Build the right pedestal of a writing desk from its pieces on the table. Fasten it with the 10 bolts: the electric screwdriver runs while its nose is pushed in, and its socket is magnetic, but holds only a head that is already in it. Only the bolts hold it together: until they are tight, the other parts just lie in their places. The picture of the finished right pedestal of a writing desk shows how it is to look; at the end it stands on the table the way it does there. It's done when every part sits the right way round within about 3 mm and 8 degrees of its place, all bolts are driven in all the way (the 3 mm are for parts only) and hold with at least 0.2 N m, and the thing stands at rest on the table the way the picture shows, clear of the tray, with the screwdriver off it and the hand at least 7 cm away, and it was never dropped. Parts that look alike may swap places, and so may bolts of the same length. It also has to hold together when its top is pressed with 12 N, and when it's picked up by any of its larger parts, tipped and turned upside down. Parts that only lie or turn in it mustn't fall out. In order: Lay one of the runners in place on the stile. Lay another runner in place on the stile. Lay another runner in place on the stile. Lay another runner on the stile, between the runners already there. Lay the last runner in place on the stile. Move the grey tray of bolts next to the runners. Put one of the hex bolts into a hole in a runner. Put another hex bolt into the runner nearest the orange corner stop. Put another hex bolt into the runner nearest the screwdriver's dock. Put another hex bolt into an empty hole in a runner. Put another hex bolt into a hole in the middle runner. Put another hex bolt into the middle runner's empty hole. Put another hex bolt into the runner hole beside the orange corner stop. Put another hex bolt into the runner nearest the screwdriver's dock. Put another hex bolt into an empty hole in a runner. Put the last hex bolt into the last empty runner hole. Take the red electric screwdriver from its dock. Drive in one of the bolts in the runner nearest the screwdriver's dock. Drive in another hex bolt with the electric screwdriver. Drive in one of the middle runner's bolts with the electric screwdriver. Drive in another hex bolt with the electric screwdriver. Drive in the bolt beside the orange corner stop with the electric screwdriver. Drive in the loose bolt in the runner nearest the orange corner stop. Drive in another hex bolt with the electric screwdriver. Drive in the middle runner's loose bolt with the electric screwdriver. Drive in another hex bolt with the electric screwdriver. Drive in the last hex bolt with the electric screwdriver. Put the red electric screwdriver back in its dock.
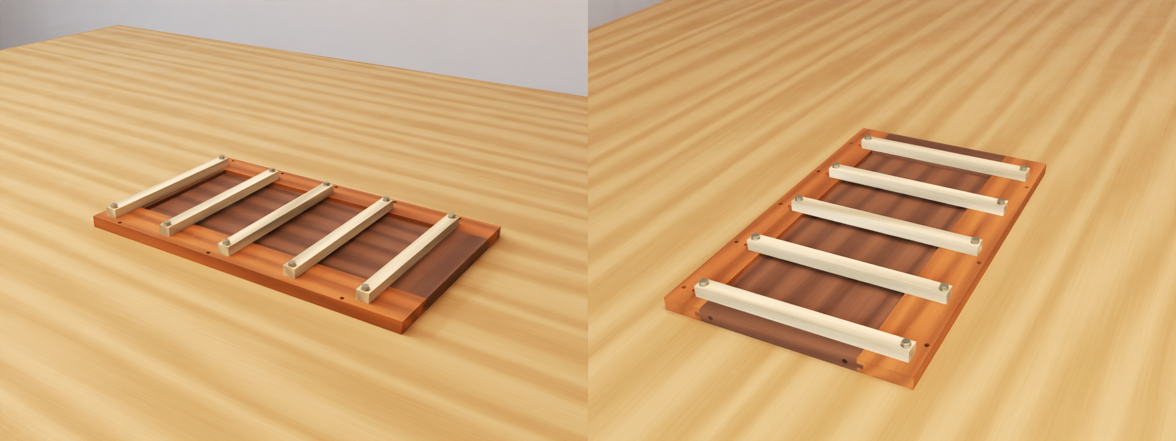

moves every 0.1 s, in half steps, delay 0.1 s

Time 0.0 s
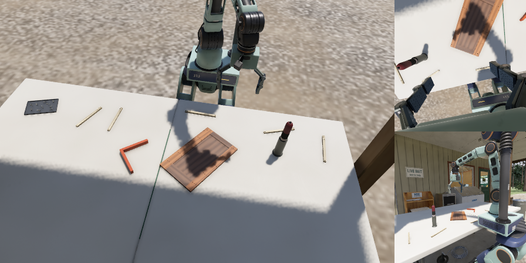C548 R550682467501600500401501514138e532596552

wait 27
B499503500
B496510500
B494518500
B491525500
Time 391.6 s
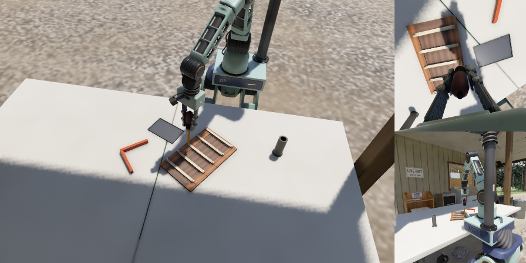C548 R503721456499600498421500561030e550606517

hold
hold
hold
R500508500
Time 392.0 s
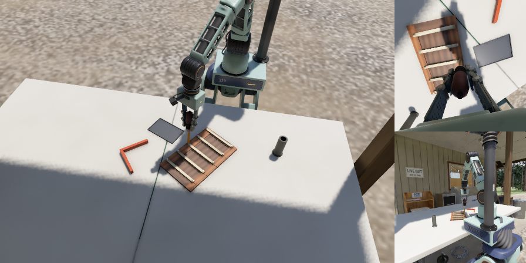C548 R503721456499600498421500561030e550606517

hold
R500508500
hold
R500508500
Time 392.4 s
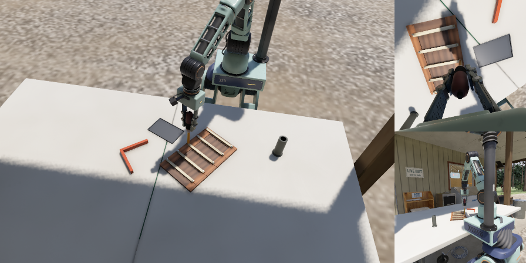C548 R503721456499600498421500561030e550606517

hold
R500508500
hold
R500508500
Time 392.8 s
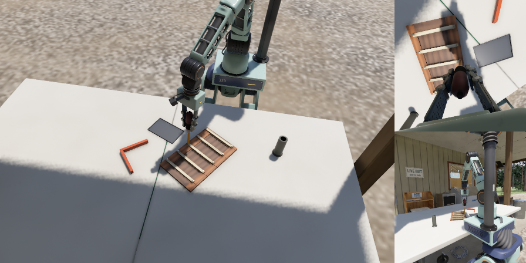C548 R503721456499600498421500561030e550606517

hold
hold
R502508501
hold
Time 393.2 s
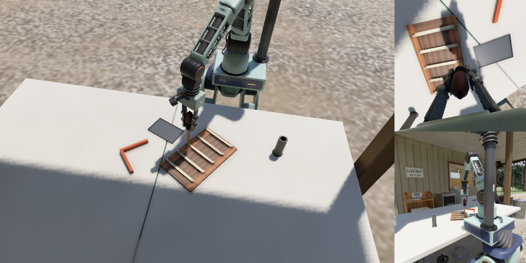C548 R503721456499600498421500561030e550606517

R499508502
hold
R500508500
hold
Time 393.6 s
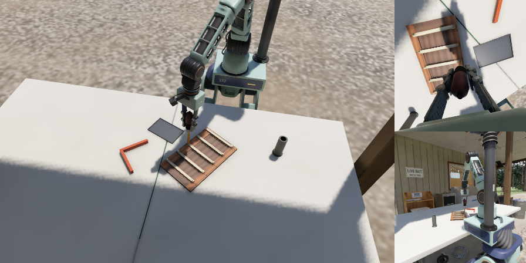C548 R503721456499600498421501561030e550606517

hold
R500508500
hold
hold
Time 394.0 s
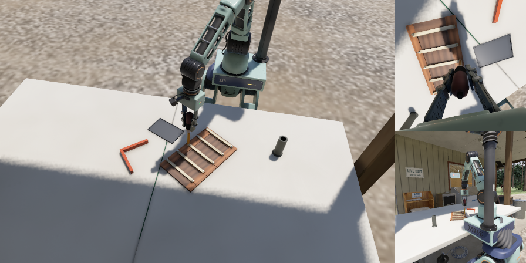C548 R503722456499600498421500561030e550606517

hold
R501508503
hold
R502508501
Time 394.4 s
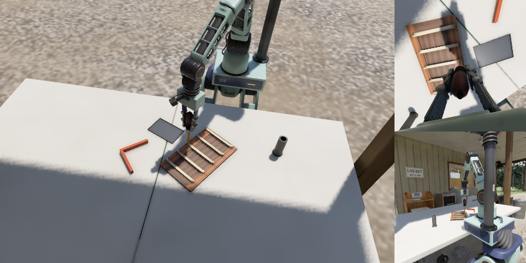C548 R503722456499600498421500561030e550606517

hold
R500508500
R500508500
hold
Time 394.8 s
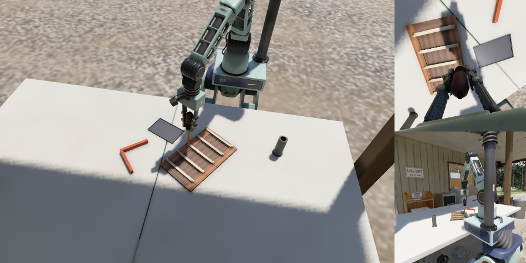C548 R503722456499600498421500561030e550606517

hold
hold
R499508502
hold
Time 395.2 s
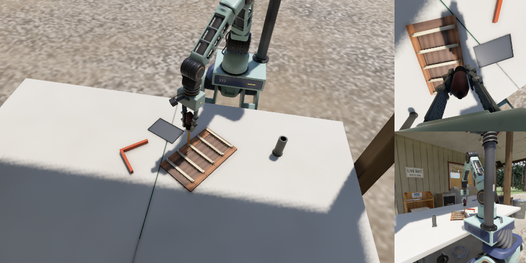C548 R503722456499600498421500561030e550606517

hold
R500508500
hold
hold
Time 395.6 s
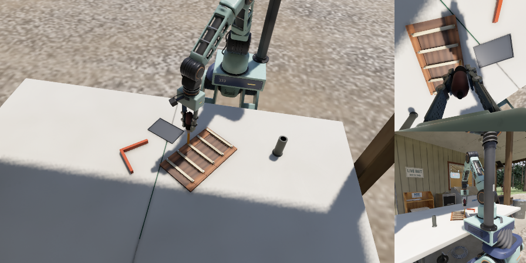C548 R503722456499600498421501561030e550606517

hold
hold
hold
hold
hold
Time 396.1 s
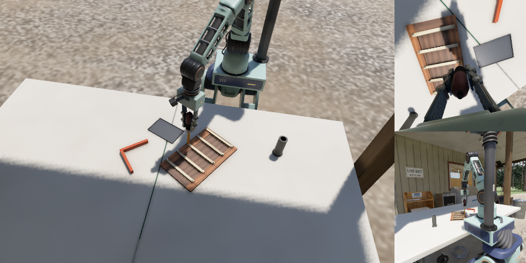C548 R503722456499600498421501561030e550606517

hold
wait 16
R500506500
R500502500
R500498500
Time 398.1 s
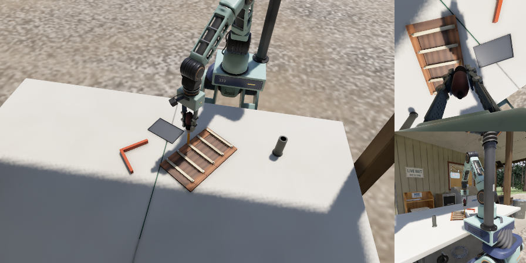C548 R503722456499600498421501561030e550606517

R500496500
R497498501499500497500
R492498505496500494500
R487498510492500488500
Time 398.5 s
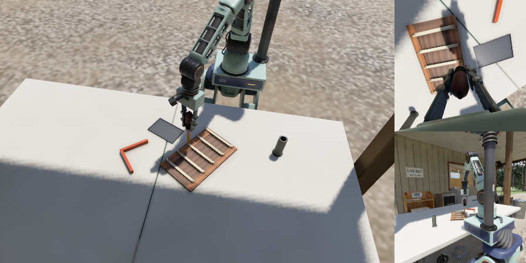C548 R502721456501600498421502561030e550606517

R482500512486500486500
R481500516487500484500
R478502517486502482500
R477504521485502479500
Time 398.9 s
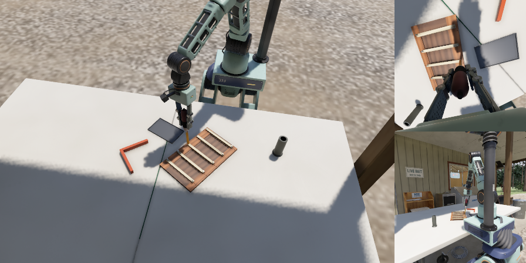C548 R499722459513598488422517560030e544605520

R475506520483500478500
R476506518484500481500
R478506517485500483500
R482506514488500487500
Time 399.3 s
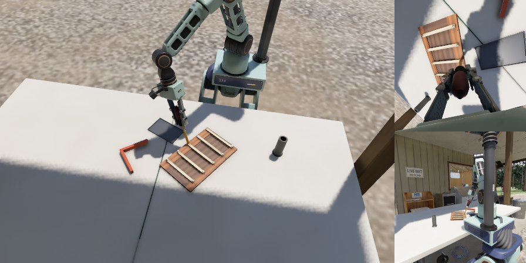C548 R493724463529593475427538557030e534607523

R487506512492500488500
R490504509493502491500
R496498505
R500490500
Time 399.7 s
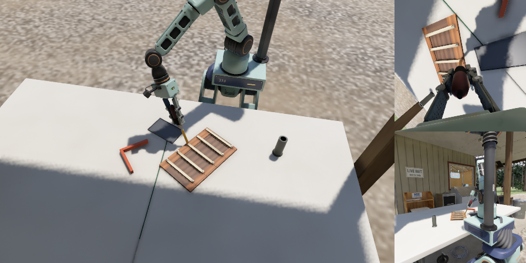C548 R491725465535588469431547554030e528609524

R501484498
R498482495502498501500
R496480488505498504500
R496482477510500513500
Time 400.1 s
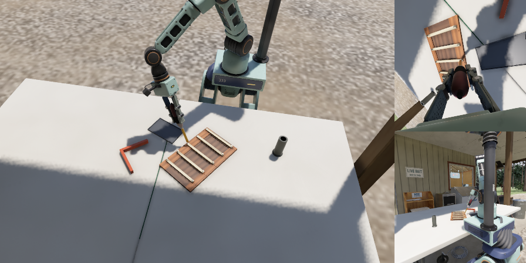C548 R490722464535589470430546554030e528609524

R496482466514500518500
R498484461517500522500
R497488458519500522500
R497490458518500524500
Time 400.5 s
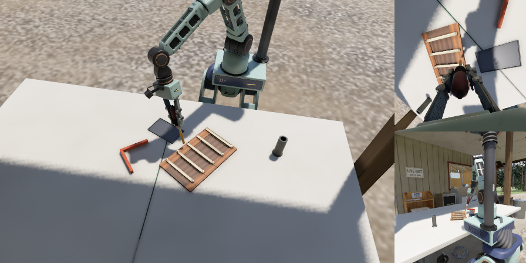C548 R490718457523595481425530559030e534608521

R497490458517500524500
R499492459515500521500
R499498463514500520500
R498502471511500517500
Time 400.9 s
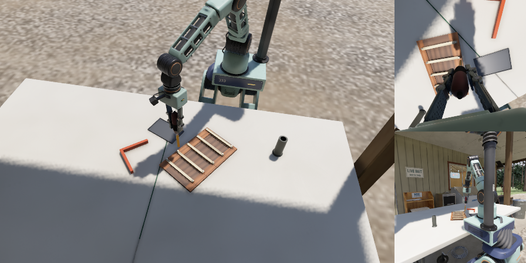C548 R489716448506600493422509561030e540610513

R498504482508500512500
R499506491
R499506497
hold
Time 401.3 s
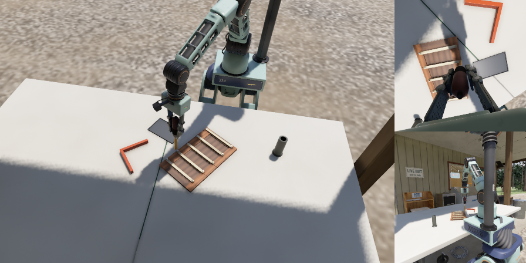C548 R489718444499600498421500562030e543613508

R502500501
hold
R500498500
hold
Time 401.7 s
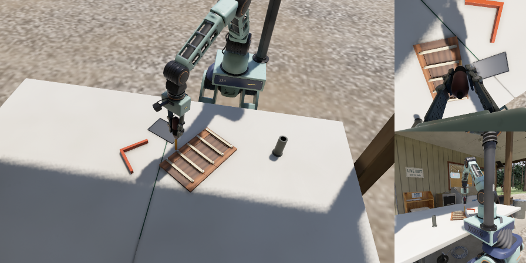C548 R489718444499600498421501562030e543613508

hold
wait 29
R503500499
R508500497
R511500494
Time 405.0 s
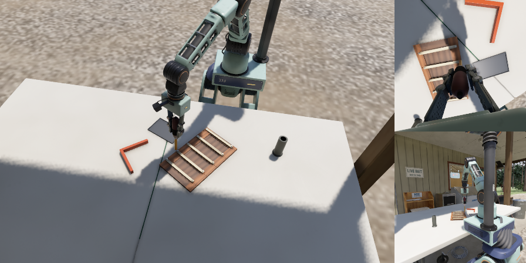C548 R489718444499600498421501562030e543613508

R511500494
hold
R503502499
R502502501
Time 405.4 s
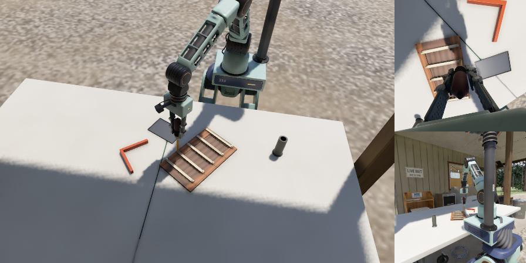C548 R491719443499600498421501562030e544613507

R502502501
R502504501
R502506501
R500508500
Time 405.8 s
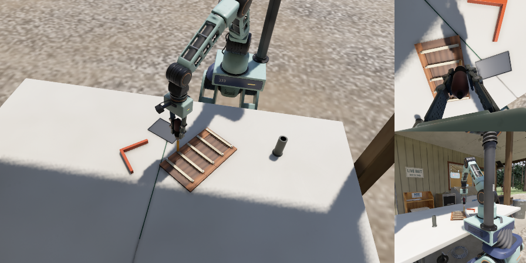C548 R491719443499600498421501562030e544613507

R500512500
R502512501
R501510503
R502510501
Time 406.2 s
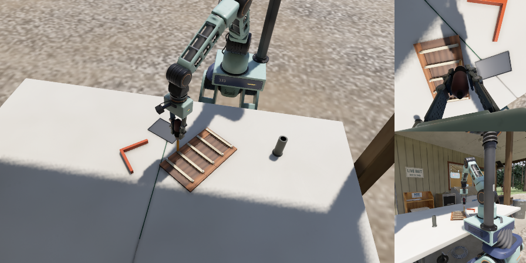C548 R491720444499600498421500562030e544613507

R502512501
hold
hold
hold
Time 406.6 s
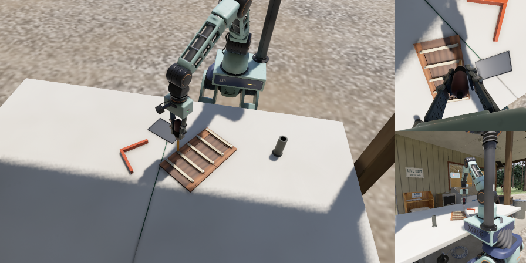C548 R491720444499600498421500562030e544613507

R500510500
hold
hold
hold
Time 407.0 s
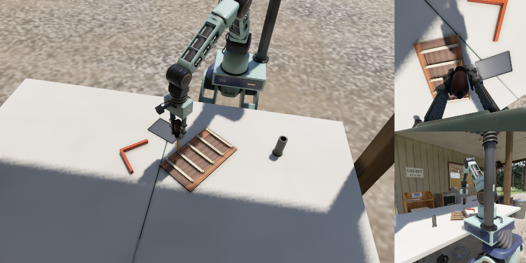C548 R491721444499600498421501562030e544613507

hold
hold
hold
hold
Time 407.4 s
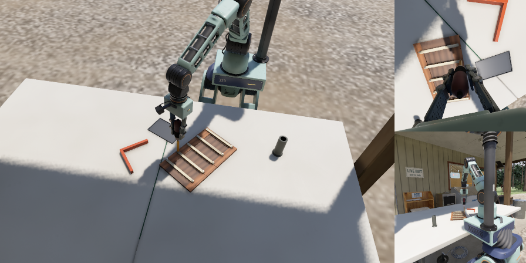C548 R491721444499600498421501562030e544613507

hold
hold
R501510503
hold
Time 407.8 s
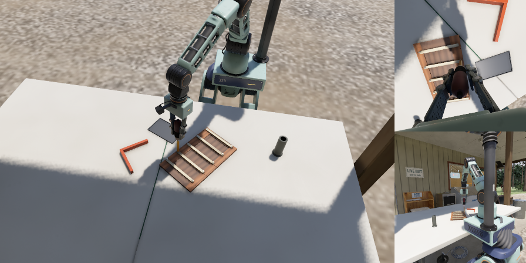C548 R491721444499600498421501562030e544613507

hold
R502510501
hold
hold
